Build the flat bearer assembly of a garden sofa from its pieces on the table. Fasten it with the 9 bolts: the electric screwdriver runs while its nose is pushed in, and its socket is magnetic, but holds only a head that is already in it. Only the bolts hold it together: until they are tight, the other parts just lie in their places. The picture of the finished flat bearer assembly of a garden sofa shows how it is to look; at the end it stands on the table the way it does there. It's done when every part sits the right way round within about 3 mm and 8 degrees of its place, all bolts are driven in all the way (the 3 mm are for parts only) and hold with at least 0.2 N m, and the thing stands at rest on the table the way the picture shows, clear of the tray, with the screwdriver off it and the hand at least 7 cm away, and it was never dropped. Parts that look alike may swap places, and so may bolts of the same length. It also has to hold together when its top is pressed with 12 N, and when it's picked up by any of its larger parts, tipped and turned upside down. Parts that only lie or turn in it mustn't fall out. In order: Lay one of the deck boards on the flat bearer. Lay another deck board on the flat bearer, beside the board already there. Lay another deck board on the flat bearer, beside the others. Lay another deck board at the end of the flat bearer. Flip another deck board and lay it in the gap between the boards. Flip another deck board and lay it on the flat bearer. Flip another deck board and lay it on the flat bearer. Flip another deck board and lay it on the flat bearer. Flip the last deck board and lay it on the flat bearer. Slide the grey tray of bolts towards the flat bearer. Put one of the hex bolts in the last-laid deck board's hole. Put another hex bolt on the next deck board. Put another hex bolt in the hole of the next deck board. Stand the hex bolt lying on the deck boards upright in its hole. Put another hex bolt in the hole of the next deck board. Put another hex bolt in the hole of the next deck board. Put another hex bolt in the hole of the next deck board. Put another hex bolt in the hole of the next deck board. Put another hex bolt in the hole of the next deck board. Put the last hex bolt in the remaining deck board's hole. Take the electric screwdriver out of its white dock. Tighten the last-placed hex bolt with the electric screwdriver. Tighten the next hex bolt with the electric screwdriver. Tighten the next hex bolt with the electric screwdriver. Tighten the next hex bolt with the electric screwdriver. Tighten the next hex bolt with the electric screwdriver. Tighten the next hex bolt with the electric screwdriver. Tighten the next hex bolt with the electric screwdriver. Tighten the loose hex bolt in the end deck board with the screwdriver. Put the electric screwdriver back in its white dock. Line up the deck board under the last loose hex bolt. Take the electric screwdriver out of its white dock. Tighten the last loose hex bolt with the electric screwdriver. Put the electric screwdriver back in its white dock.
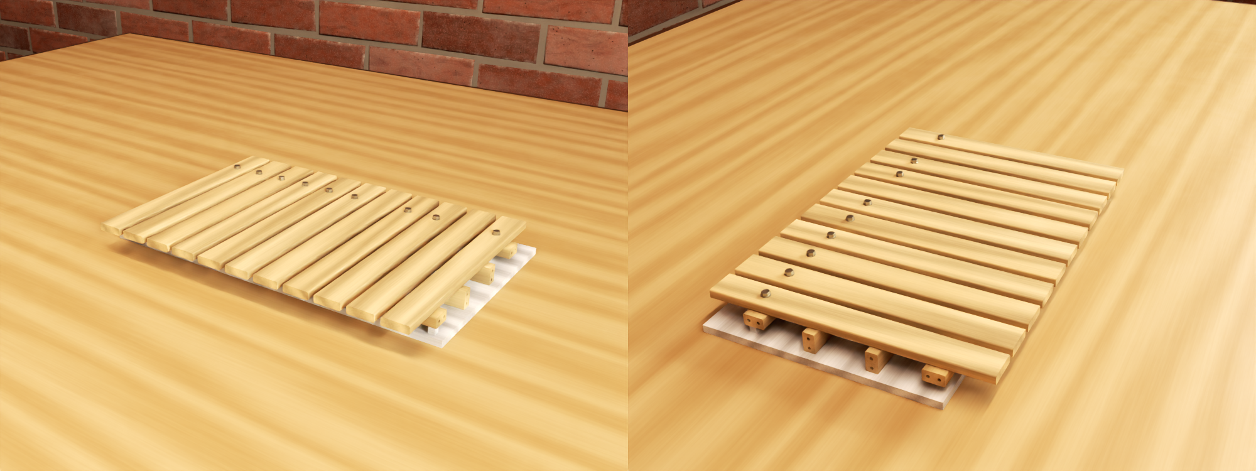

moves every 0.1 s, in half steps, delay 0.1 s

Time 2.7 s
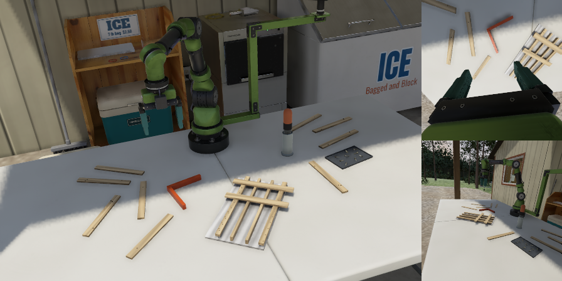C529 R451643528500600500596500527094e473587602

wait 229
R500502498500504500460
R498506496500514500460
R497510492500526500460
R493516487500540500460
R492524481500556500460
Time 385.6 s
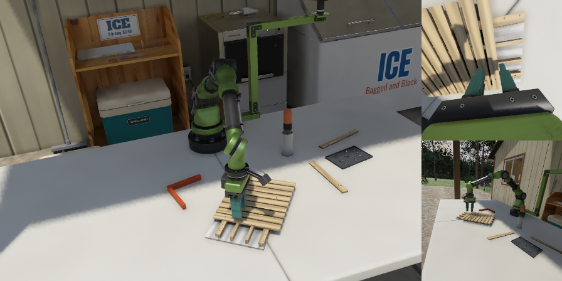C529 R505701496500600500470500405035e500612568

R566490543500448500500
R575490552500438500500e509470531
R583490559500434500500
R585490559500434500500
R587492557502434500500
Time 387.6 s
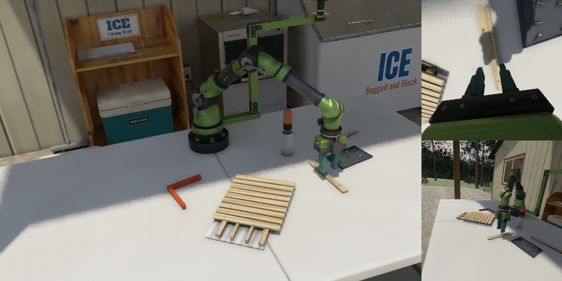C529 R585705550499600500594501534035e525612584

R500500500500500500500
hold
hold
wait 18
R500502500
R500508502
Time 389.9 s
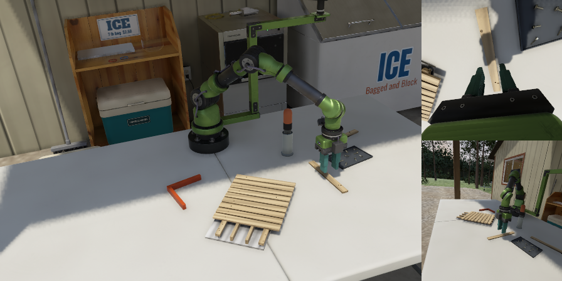C529 R585705550500600500594500534035e525612584

R497518506500502500500
R497530508
R499534508
R499528506500502500500
R500520502
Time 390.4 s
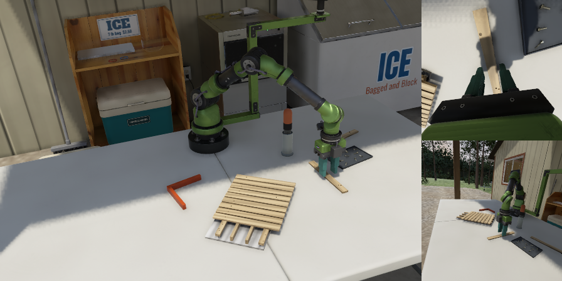C529 R585712552499600500594501533035e526614584

R500514500
R498510500
R498508500
hold
hold
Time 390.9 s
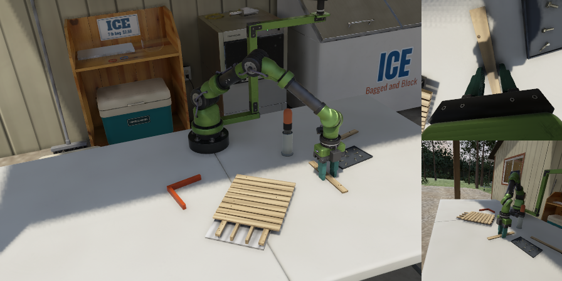C529 R585714552500600500594500533035e527615583

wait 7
R500502500
R500500500500500500497
hold
hold
hold
R500500500500500500497
R498500500500500502497
R500500500500500502497
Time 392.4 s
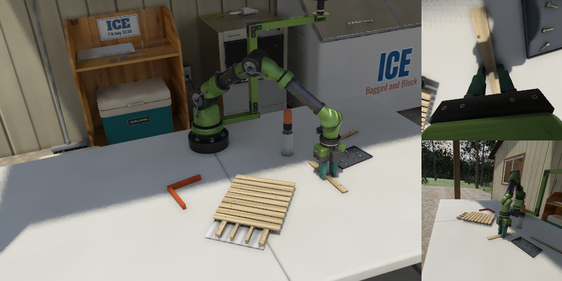C529 R585714552500600500594500533030e527615583

hold
R500500500500500500497
hold
R500500500500500500497
hold
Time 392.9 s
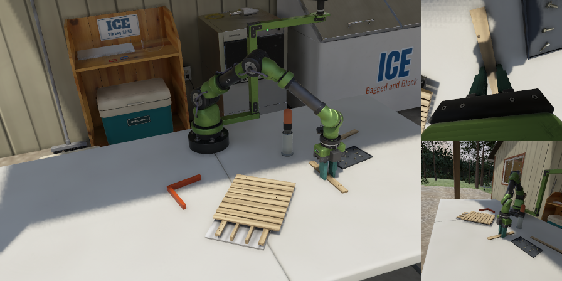C529 R585714552499600500594501533024e527615583

R500500500500500500497
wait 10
R500498496500502500500
R501496492500506500500
R506494482500514500500
R511496473500522500500
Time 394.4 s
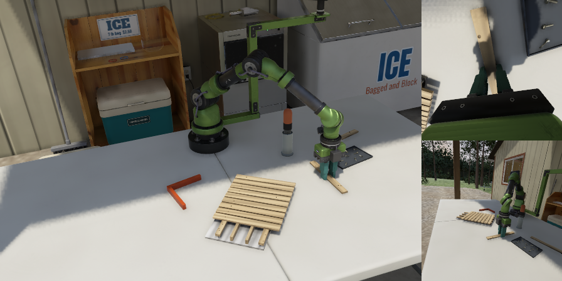C529 R585713550499600500596501528022e527616583

R516498465500528500500
R514500461500532500500
R512502463500530500500
R511504473500524500500
R508504485498514500500
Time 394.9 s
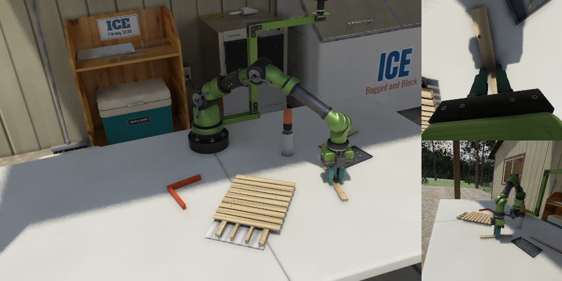C529 R589714541499600500600501501022e531623580

R503502494498506498500
R500502498
R500500498500500500500
R500500500
hold
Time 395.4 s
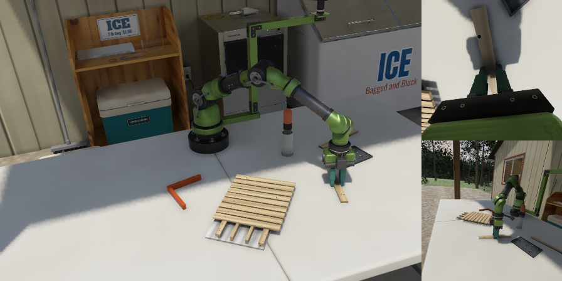C529 R589714540500600500600500499022e531624580

hold
hold
hold
R500500500500500500513
hold
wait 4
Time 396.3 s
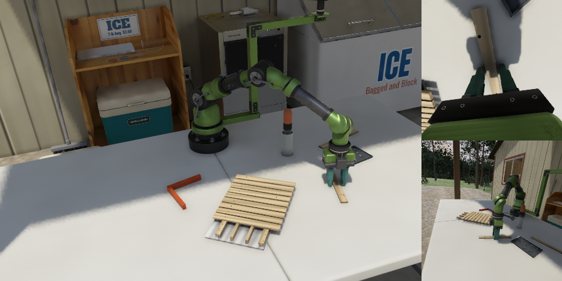C529 R589714540500600500600500499035e531624580

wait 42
R500498500
R500492500
R500484500500498500500
R500476502500494500500
R499470506502486500500
R501470510504470500500
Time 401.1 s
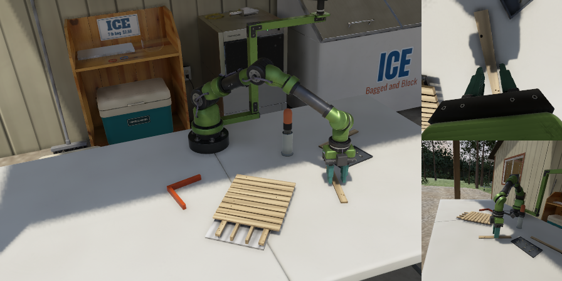C529 R589709540500600500600500504035e530621581

R501474514506454503500
R500482520506440503500
R500488524508430503500
R498492524508426505500
R498492522508424505500e499506494
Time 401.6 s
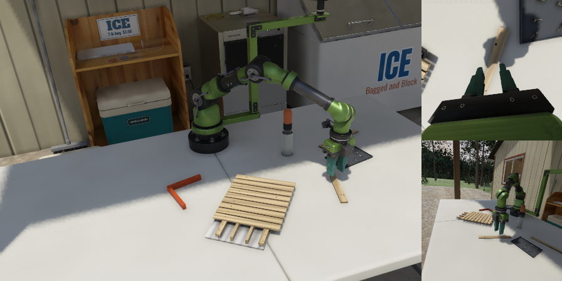C529 R589704546495600505581501558035e529620581

R498492522505424507500
R498492520505424507500
R500494522505424509500
R496496520503424508500
R498498522501424508500
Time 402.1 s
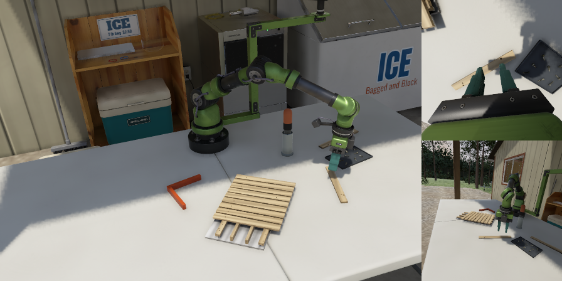C529 R588702551486599504529501596035e530621581

R498498520501424508500
R498498518499424510500
R500500518497424510500
R502502518497424508500
R500502516497424508500
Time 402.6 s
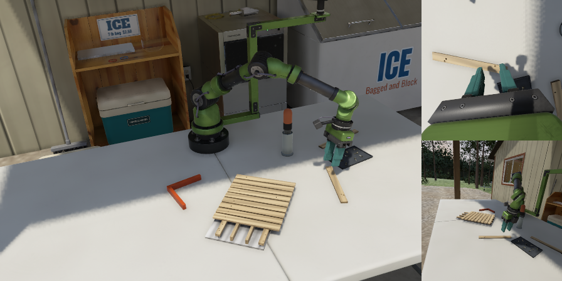C529 R588702557480597488452501587035e531617586

R500502516495424506500
R502502516493426505500e485478507
R504502517491426505500
R504502517494426503500
R505504515494434503500
